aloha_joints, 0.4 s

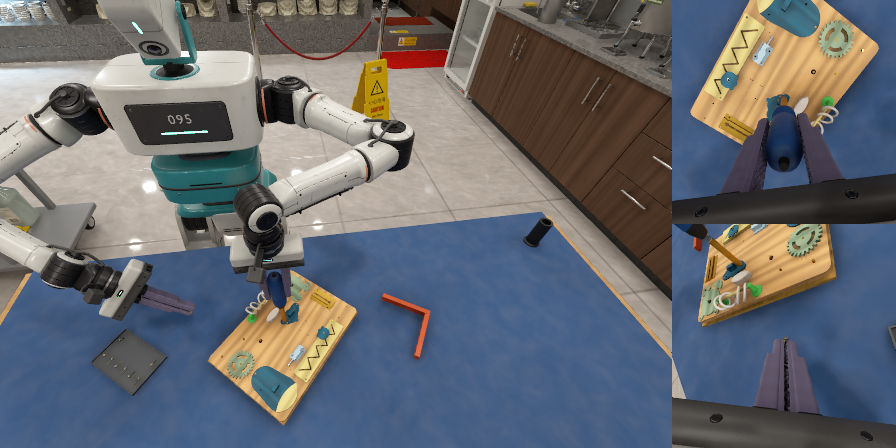R joints 61 56 -91 112 -83 33 12, 395 -61 59, 8 73 -68, 49 -62 -61, 2. L joints 93 42 -91 105 -88 91 64, 445 175 174, -1 0 -100, 1 -100 0, 33. Torso joints 354. Base. Camera 801 238 768, -67 12 -73, 15 99 2
[1.620, 0.729, -1.589, 1.834, -1.530, 1.580, 1.118, 0.25, 1.066, 0.979, -1.584, 1.963, -1.446, 0.578, 0.208, 0.01, 0.354, 0.000, 0.000, 0.000]

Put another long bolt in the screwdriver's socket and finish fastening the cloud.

[1.614, 0.732, -1.593, 1.838, -1.538, 1.571, 1.118, 0.18, 0.907, 0.959, -1.479, 1.938, -1.266, 0.488, -0.281, 0.00, 0.354, 0.000, 0.000, 0.000]
